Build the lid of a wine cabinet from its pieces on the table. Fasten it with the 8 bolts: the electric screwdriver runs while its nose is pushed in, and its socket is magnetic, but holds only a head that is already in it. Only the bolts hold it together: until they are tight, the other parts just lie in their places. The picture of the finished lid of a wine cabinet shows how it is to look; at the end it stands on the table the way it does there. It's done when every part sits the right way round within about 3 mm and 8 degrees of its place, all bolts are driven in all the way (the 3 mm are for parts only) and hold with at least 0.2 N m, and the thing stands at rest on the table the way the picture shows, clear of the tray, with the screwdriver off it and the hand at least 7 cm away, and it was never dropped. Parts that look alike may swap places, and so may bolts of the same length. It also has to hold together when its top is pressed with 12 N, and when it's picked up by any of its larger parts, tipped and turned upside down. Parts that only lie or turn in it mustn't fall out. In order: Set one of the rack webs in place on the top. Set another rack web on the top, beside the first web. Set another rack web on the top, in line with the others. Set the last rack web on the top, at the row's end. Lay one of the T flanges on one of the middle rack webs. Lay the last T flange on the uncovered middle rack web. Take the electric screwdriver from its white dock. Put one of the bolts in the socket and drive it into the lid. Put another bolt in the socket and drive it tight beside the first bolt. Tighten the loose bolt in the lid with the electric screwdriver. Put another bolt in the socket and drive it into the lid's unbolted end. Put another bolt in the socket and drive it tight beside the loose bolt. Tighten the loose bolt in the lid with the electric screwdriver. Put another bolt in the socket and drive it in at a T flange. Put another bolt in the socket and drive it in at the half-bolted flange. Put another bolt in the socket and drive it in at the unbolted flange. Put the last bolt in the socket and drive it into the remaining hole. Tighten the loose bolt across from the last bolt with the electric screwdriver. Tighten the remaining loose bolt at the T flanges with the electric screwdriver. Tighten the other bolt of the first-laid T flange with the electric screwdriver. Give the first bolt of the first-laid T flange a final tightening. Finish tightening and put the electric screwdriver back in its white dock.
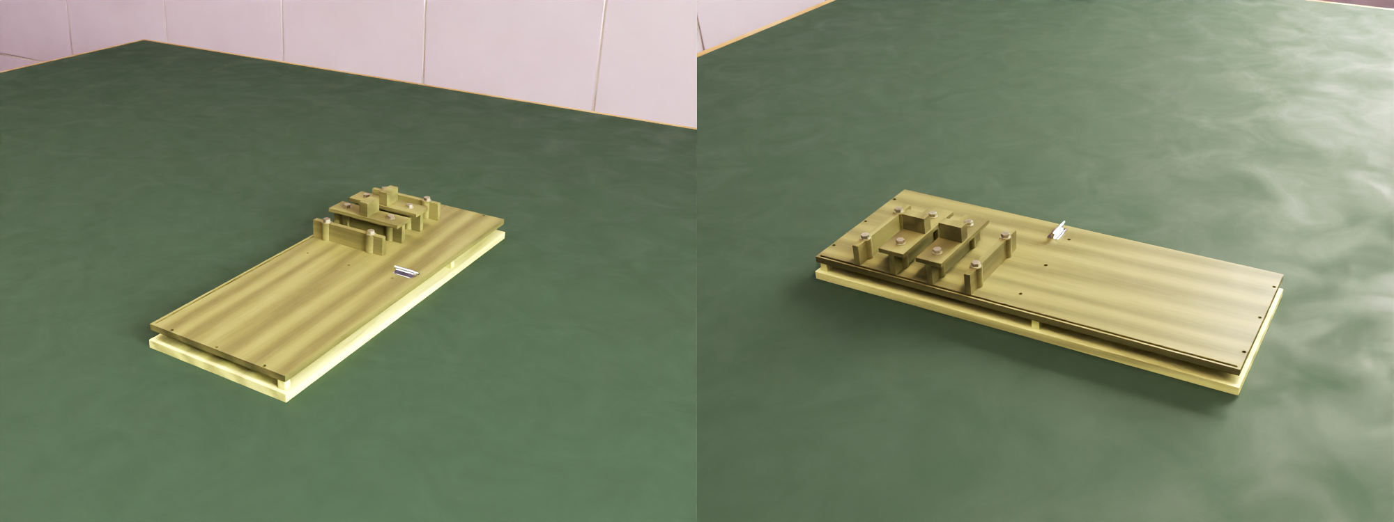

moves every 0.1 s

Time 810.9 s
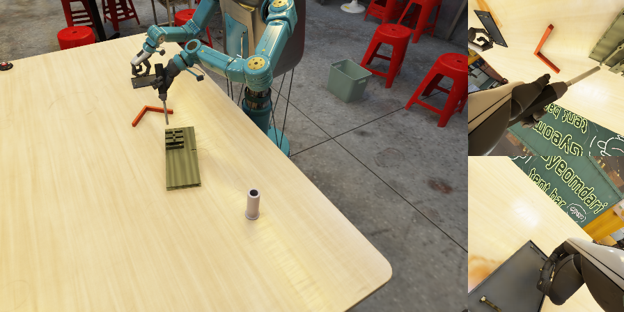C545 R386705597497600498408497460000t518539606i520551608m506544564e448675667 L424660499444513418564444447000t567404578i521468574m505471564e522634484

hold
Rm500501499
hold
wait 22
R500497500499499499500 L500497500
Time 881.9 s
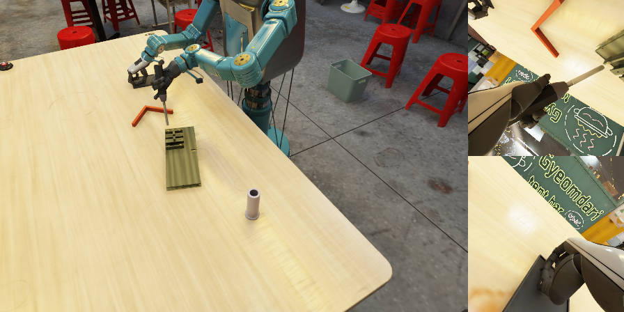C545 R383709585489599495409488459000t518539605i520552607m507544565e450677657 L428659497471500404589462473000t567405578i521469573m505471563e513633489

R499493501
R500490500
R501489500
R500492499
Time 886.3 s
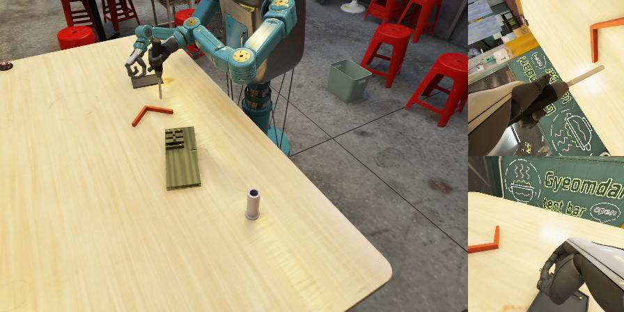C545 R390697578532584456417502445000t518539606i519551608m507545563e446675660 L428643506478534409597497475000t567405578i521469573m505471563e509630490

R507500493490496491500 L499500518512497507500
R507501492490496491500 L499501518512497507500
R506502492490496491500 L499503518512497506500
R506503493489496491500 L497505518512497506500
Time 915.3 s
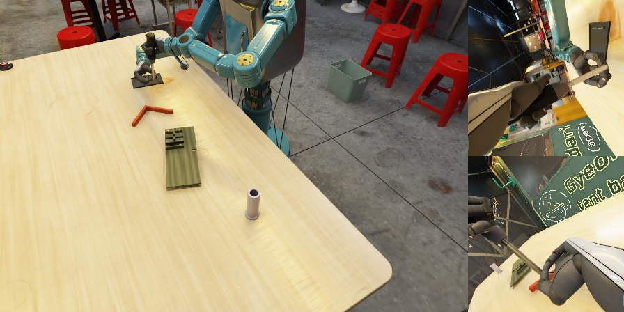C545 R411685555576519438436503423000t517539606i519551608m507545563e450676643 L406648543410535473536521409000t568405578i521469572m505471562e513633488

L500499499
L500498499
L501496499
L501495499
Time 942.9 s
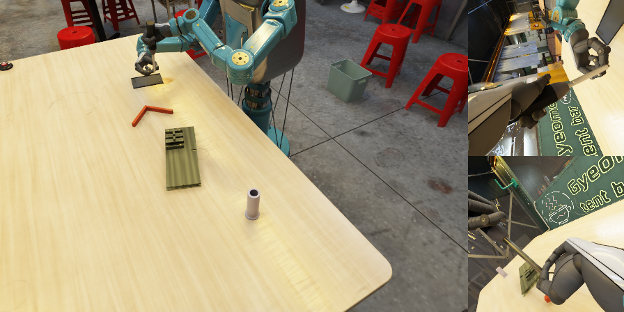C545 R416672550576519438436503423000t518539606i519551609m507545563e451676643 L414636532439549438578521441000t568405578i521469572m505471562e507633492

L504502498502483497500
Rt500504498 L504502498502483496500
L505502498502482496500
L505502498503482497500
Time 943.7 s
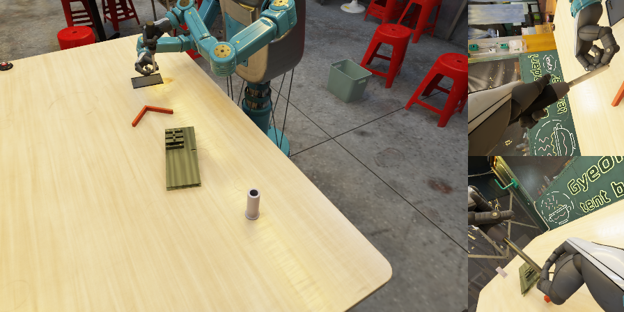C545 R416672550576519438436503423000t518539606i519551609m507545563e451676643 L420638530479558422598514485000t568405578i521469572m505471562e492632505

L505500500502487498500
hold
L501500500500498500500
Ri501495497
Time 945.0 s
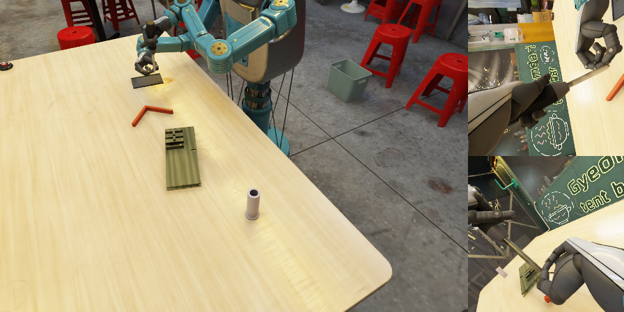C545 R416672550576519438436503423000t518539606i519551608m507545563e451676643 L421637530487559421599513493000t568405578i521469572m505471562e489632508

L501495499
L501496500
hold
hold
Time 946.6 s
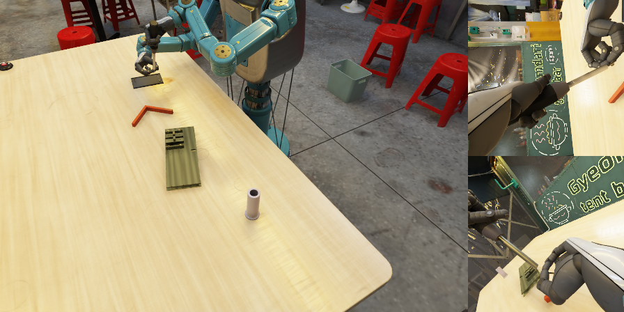C545 R416672550576519438436503423000t518539606i520551608m507545563e451676643 L425637527482563425597522494000t568405578i521469572m505471562e493633505

L512506491508499509500
L512507492508499509500
L511505493507499508500
L509504494506500506500
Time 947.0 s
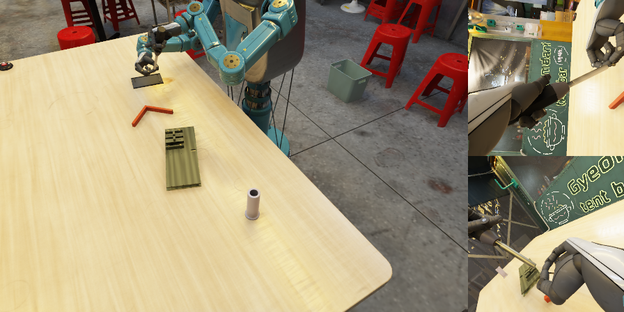C545 R416672550576519438436503423000t518539606i520551608m507545563e451676643 L429640524475568431594534498000t568405578i521469572m505471562e500639500

L505502497504500504500
hold
hold
L500499500
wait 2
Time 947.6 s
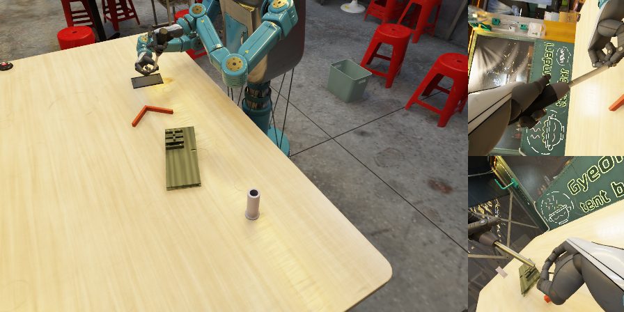C545 R416672550576519438436503423000t518539606i520551608m507545563e451676643 L430640523473569433593536499000t568405578i521469572m505471562e503640498

hold
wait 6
Rt501504498
hold
Ri500496497
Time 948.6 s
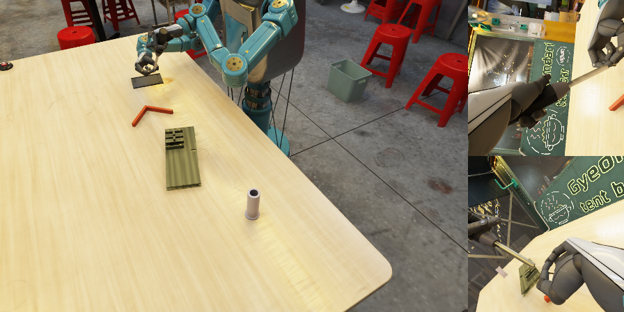C545 R416672550576519438436503423000t518539606i520551608m507545563e451676643 L430640523473569433593536499000t568405578i521469572m505471562e503640498

hold
hold
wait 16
Ri501496498
hold
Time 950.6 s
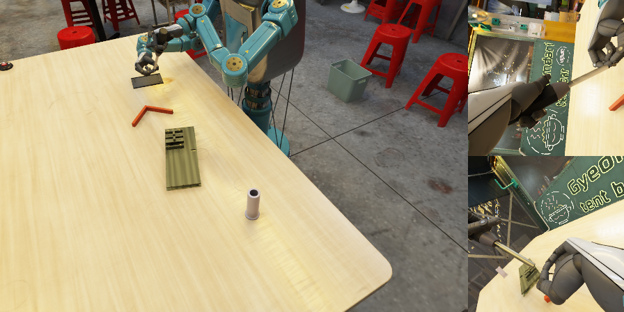C545 R416672550576519438436503423000t518539606i519551608m507545563e451676643 L430640523473569433593536499000t568405578i521469572m505471562e503640498

hold
hold
hold
hold
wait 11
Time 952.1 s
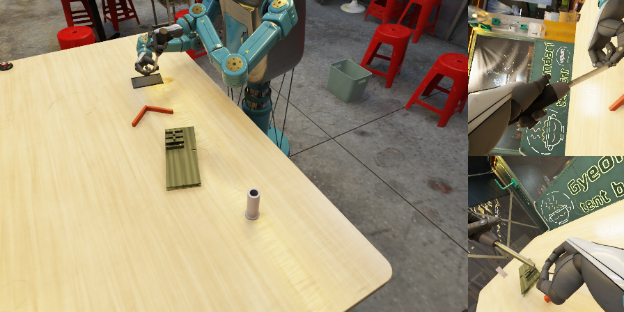C545 R416672550576519438436503423000t518539606i520551608m507545563e451676643 L430640523473569433593536499000t568405578i521469572m505471562e503640498

hold
hold
hold
hold
hold
hold
Rt500504498
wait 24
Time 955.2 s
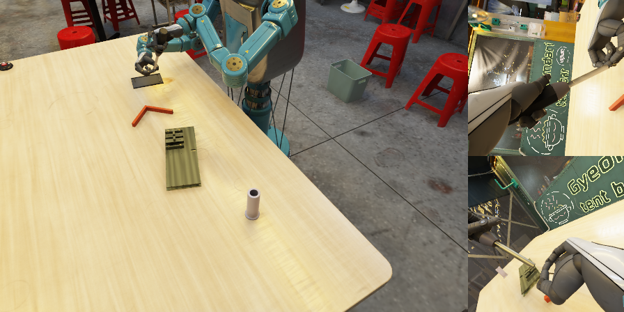C545 R416672550576519438436503423000t518539606i520551608m507545563e451676643 L430640523473569433593536499000t568405578i521469572m505471562e503640498

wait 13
L501497499
L504492497
L507485494500501499500
L508477490498503498500
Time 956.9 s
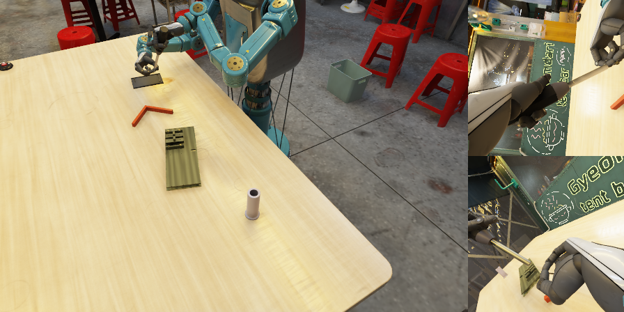C545 R416672550576519438436503423000t518539606i520551608m507545563e451676643 L431637522473569433593536498000t568405578i521469572m505471562e503639497

L507473486495505497500
L504478482492507495500
L502487479489509493500e518483481
L501496476488511493500
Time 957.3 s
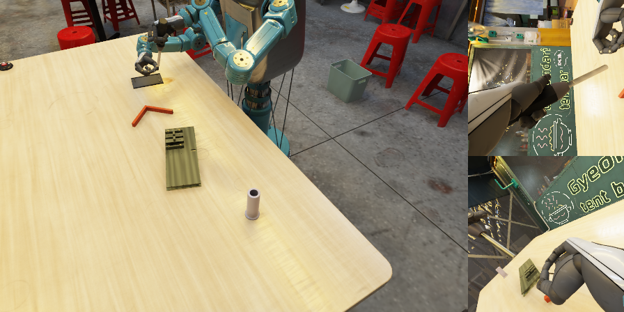C545 R416672550576519438436503423000t518539606i520551608m507545563e451676643 L433629515470563428595528486000t568405578i521469572m505471562e508632491

L501502474489511493500
L501508473489511493500
L500512473489511493500
L501517472489511492500
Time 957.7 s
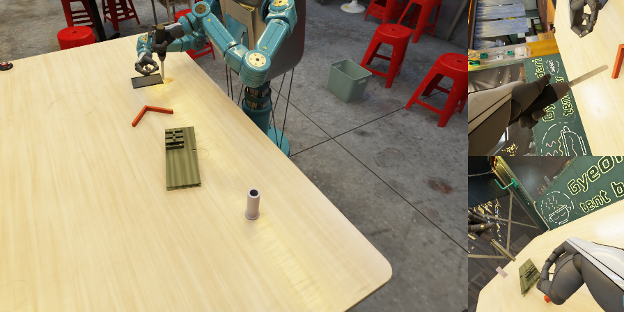C545 R416672550576519438436503423000t518539606i520551608m507545563e451676643 L433631504465553423593514467000t568405578i521469572m505471562e521630484

L503519472489511493500
L505518473490510494500
L506514476492508495500
L505510481494506496500
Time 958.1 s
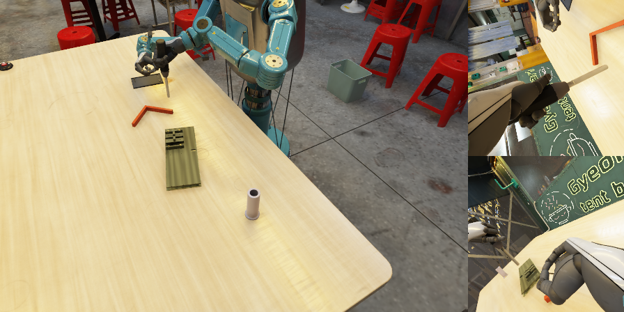C545 R416672550576519438436503423000t518539606i520551608m507545563e451676643 L434638492458544421588500453000t568405578i521469572m505471562e534629480

L504506487497504497500
L502503494499502498500
hold
L500499500
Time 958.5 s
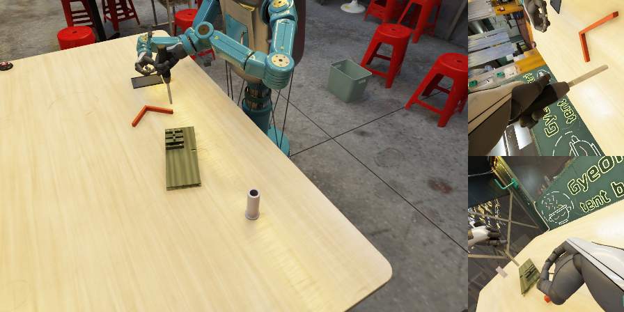C545 R416672550576519438436503423000t518539606i520551608m507545563e451676643 L435640489456543421586495450000t568405578i521469572m505471562e538628479

hold
hold
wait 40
R500497500501500500500
R500490500502500502500e492498508
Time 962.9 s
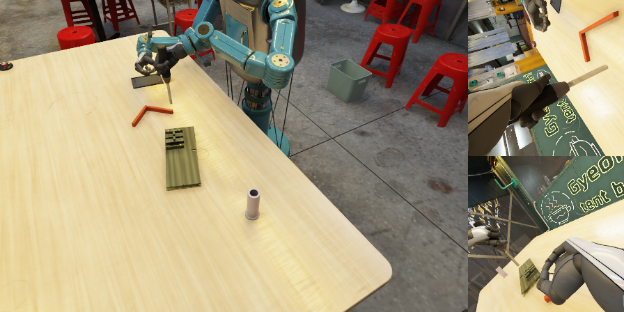C545 R416672550576520438436504423000t518539606i520551608m507545563e450676643 L435640489456543421586495450000t568405578i521469572m505471562e538628479

R499485502503501504500e486495515
R498485505506501507500
R497487508508502509500e485491516
R495493511509502510500
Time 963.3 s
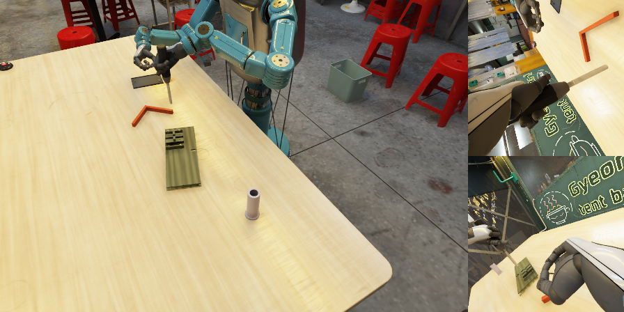C545 R416666552572532438434504425000t518539606i520551608m507545563e445673649 L435640489456543421586495450000t568405578i521469572m505471562e538628479

R493497513510502510500
R492500514510501510500
R492502515509501510500
R493504516509501510500
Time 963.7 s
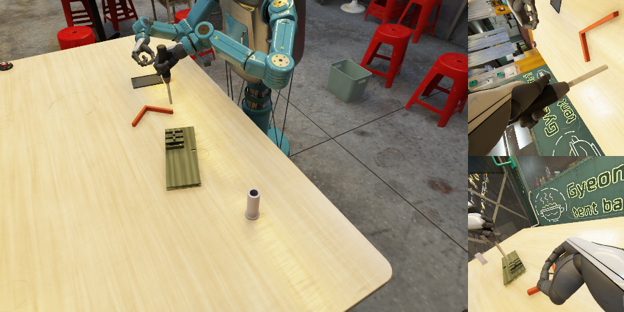C545 R412667558565550442432504427000t518539606i520551608m507545563e440670655 L435640489456543421586495450000t568405578i521469572m505471562e538628479

R492506517510501510500
R491508517510502510500
R491509517510502511500
R492511518510501511500
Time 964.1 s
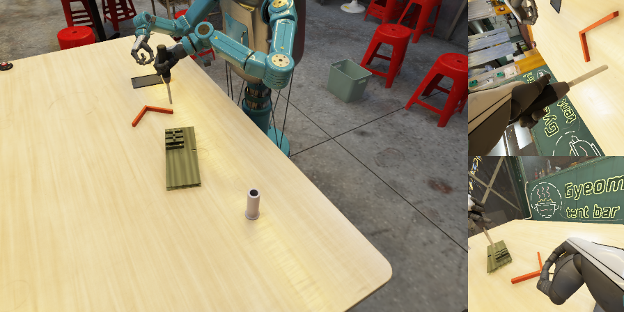C545 R408671565555566449429504429000t518539606i520551608m507545563e438668661 L435640489456543421586495450000t568405578i521469572m505471562e538628479

R492511518510501510500
R492512517509501510500
R492512517509502510500t501505498
R492513518510502510500
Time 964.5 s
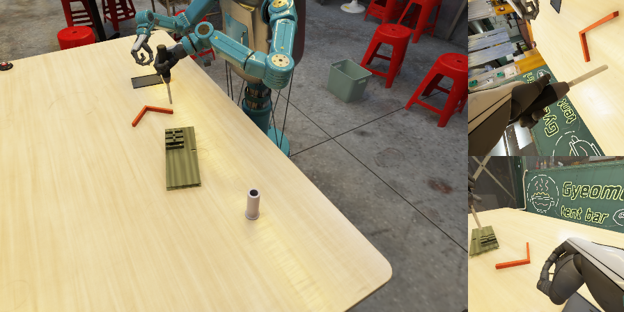C545 R404676572543580458428502431000t518539606i520551608m507545563e436666667 L435640489456543421586495450000t568405578i521469572m505471562e538628479

R492514518510502510500
R490515518510501510500
R490516518510501510500
R491517517510501511500
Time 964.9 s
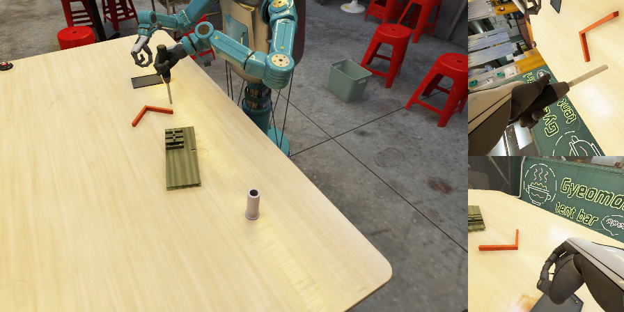C545 R400683580530591469426502433000t518539606i520551608m507545563e436665671 L435640489456543421586495450000t568405578i521469572m505471562e538628479

R493518516509502511500
R494518515509502510500
R494518514510502510500
R494518513510502510500
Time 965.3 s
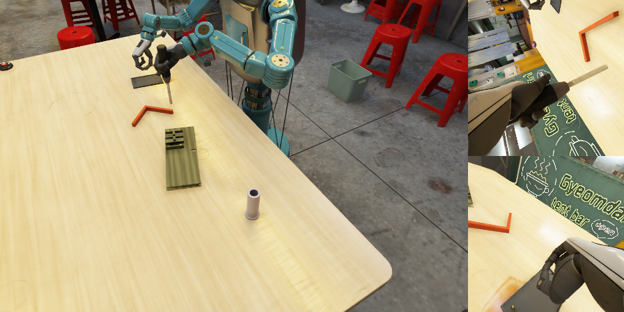C545 R396691587515597482424499435000t518539606i520551608m507545563e438665675 L435640489456543421586495450000t568405578i521469572m505471562e538628479

R495519511510502510500
R496521509510501511500
R497521507508501510500
R499519504506501506500
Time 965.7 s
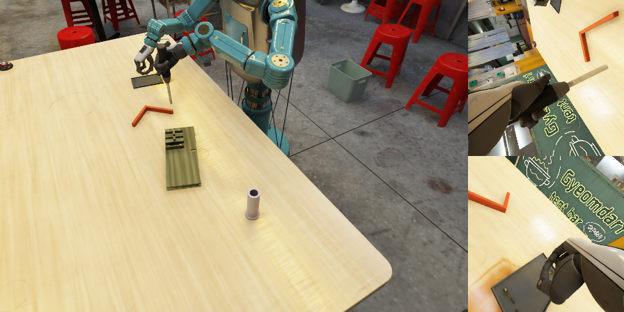C545 R394699592500600495423496436000t518539606i520551608m507545563e440667676 L435640489457543421587495450000t568405578i521469572m505471562e538628479

R500515502503501503500
hold
hold
hold
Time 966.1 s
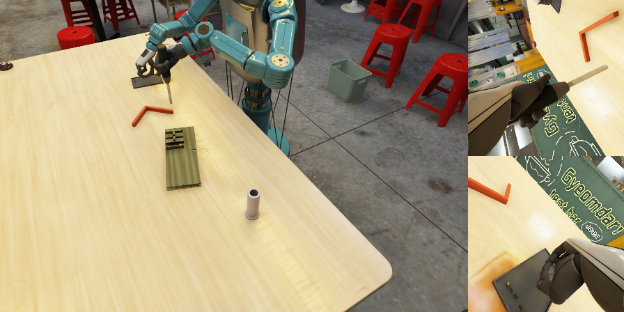C545 R394703592497600497423496437000t518539606i520551608m507545563e441668676 L435640489456543421586495450000t568405578i521469572m505471562e538628479

hold
hold
R500500500
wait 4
Rt501504497
hold
hold
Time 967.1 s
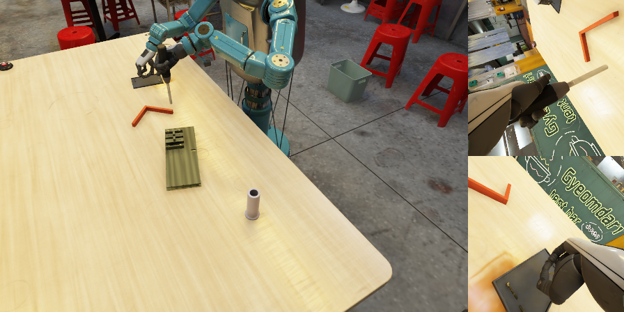C545 R394703592497600497423496437000t518539606i520551608m507545563e441668676 L435640489456543421586495450000t568405578i521469572m505471562e538628479

hold
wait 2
R500502500
R500506500501500500500
R500510499
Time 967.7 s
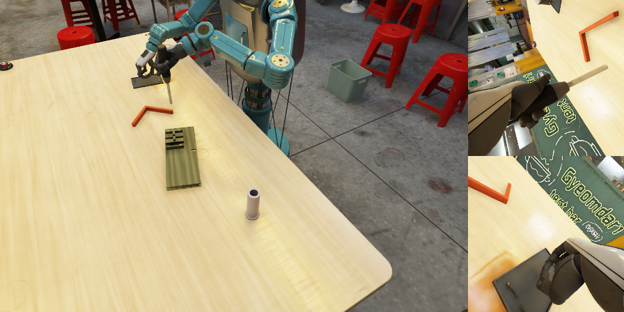C545 R394704592497600498423496437000t518539606i520551608m507545563e441668676 L435640489456543421586495450000t568405578i521469572m505471562e538628479

R500511499
R500510500
hold
Rt500503499i500498499
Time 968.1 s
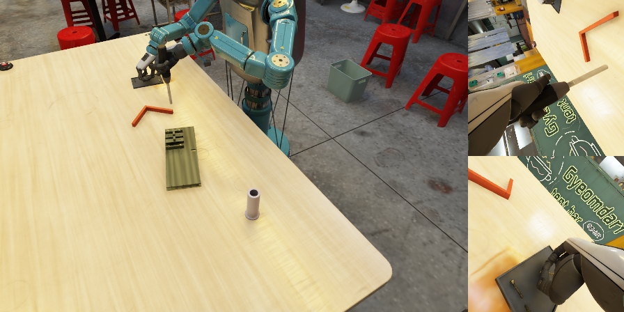C545 R393708592497600498423497437000t518539606i520551608m507545563e442669675 L435640489456543421586495450000t568405578i521469572m505471562e538628479

Rt500501500i500499500
Rt500499500i500501500
Rt500498500i500502500
Rt500497500i500503500
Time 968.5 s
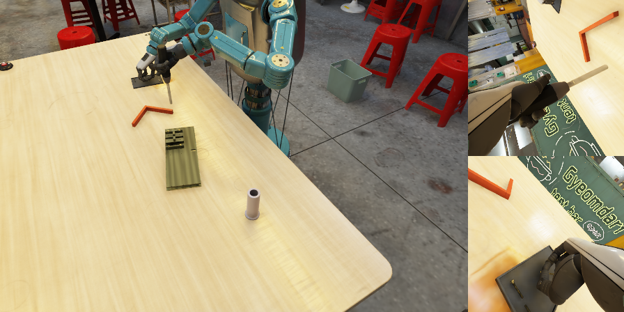C545 R393708592497600498423497437000t518539606i519552608m507545563e442669675 L435640489456543421586495450000t568405578i521469572m505471562e538628479

Rt500493501i499508500m500499504
Rt500495500m500499506
Rt500498500m500500506
Rm500500506
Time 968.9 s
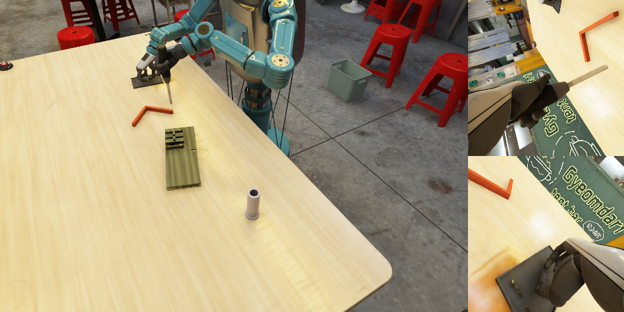C545 R393708592497600498423497437004t518533606i519559608m507544568e442669675 L435640489456543421586495450000t568405578i521469572m505471562e538628479

Rm500500505
Rm499500504
hold
R500498500
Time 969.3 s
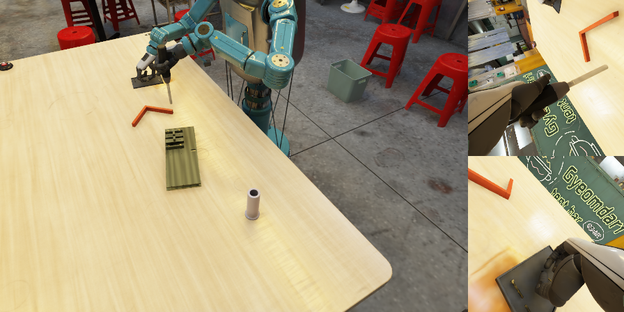C545 R393708592497600498423497437003t518534606i518560608m506544574e442669675 L435640489456543421586495450000t568405578i521469572m505471562e538628479

R500493500m500500501
R499488501
R497484504
R494484507
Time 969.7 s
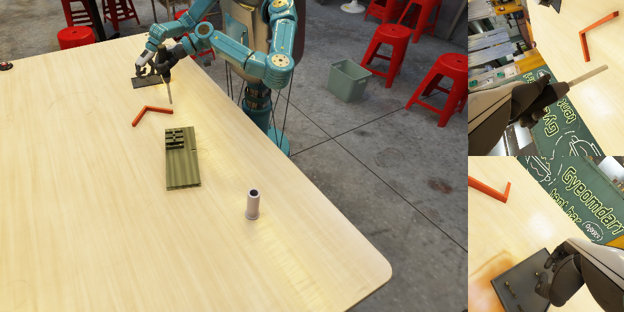C545 R393703593497600498423497437003t518534606i518560608m506544574e441668676 L435640489456543421586495450000t568405578i521469572m505471562e538628479

R493486508
R495490507
hold
hold
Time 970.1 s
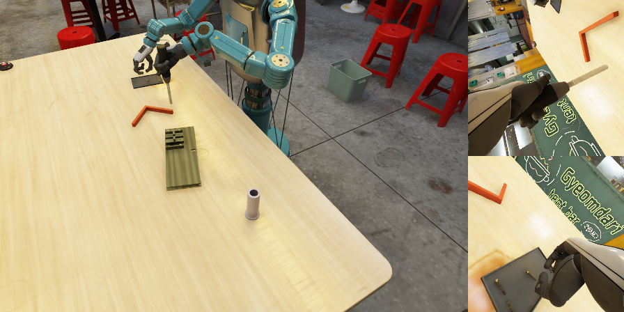C545 R391699595497600498423497437003t518534606i518560608m506544574e439666678 L435640489456543421586495450000t568405578i521469572m505471562e538628479

hold
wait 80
R500502500
R503508497
R505514495500502499500
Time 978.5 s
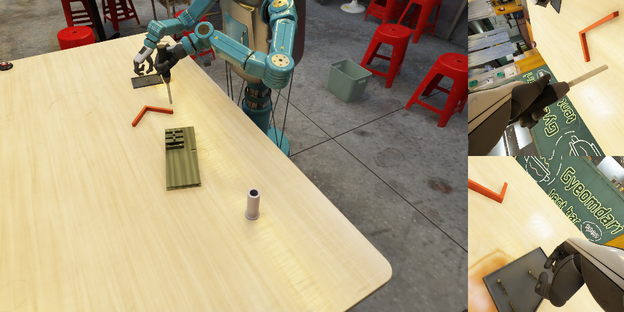C545 R392702595497600498422497437003t518534606i518560608m506544574e440666677 L435640489456543421586495450000t568405578i521469572m505471562e538628479

R505518495
R504518497499502500500
R502515499
R501510500
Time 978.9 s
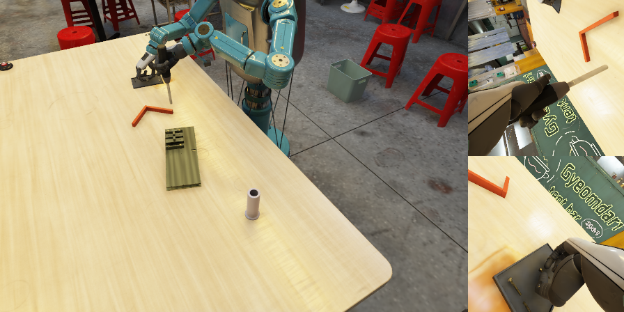C545 R393708593498600497421497439003t518534606i518560608m506544574e443669676 L435640489456543421586495450000t568405578i521469572m505471562e538628479

hold
hold
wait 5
R500501500
hold
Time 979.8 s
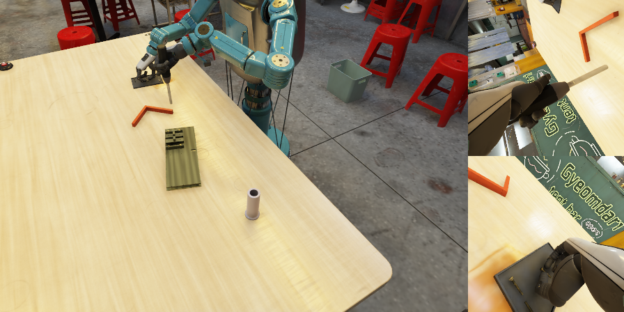C545 R393709593498600497421497439003t518534606i518560608m506544574e443669676 L435640489456543421586495450000t568405578i521469572m505471562e538628479

R500502500t500501500i500498499
Rt499505500i500494500
hold
R500502500t500503500i501495500
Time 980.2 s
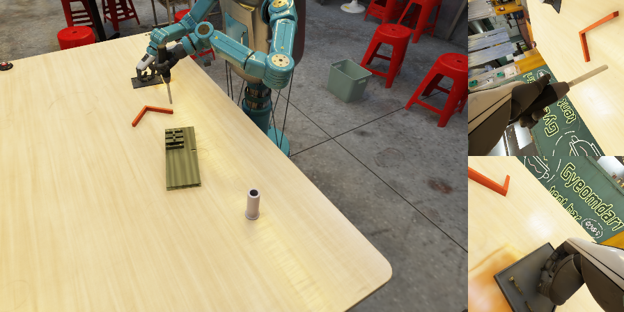C545 R393709593498600497421496439000t517537606i519556608m506544574e443669676 L435640489456543421586495450000t568405578i521469572m505471562e538628479

Ri501495500
R501499501t500501500
Rt500502500
R500503500t500500499i500499499
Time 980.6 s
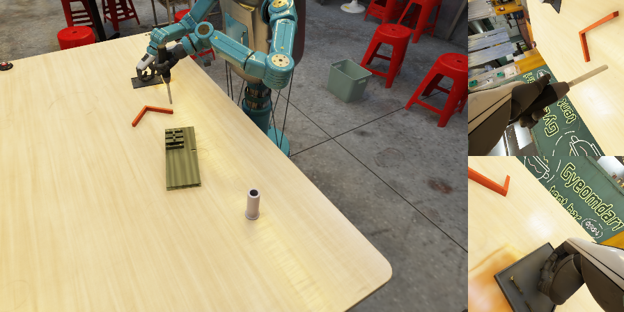C545 R393709593498600497421497439000t517539607i519552609m506544574e443669676 L435640489456543421586495450000t568405578i521469572m505471562e538628479

Rt501502498i500498497m500500497
Ri500498498
Rt501503499i501497499m500500497
Rm500500497
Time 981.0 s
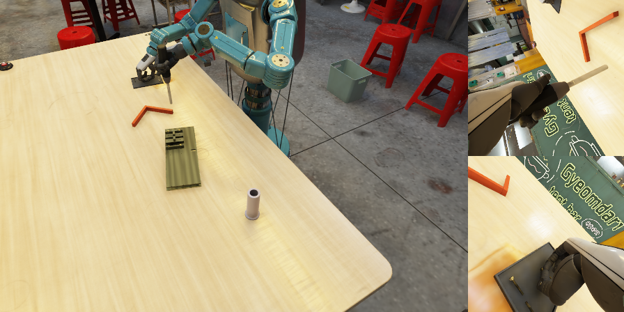C545 R393710593497600497421496439000t518539605i519552607m506544571e443669676 L435640489456543421586495450000t568405578i521469572m505471562e538628479

Ri500497499m500500497e506507496
Rm500500497
Rm500500497
R500502501501500500500m500500497
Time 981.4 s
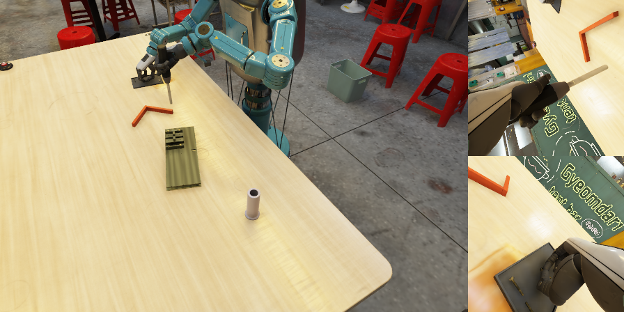C545 R393709593497600497421496439000t518539605i519551607m506544568e445671675 L435640489456543421586495450000t568405578i521469572m505471562e537629479

hold
hold
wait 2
R500501501
R500499501
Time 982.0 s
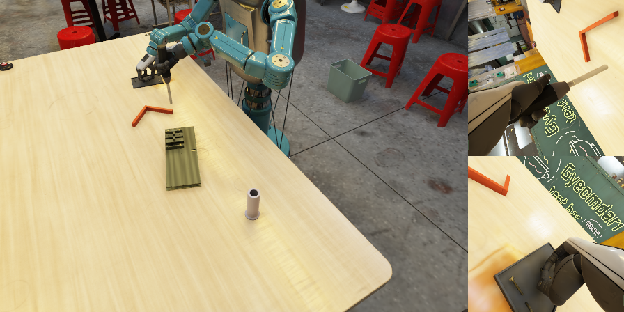C545 R393709593497600498421496439000t518539605i519551608m506544566e445671675 L435640489456543421587495450000t568405578i521469572m505471562e537629479

R500496501
R500493500
R500490500t500503499i501497498
R500489500t500504499i501496498m500501499
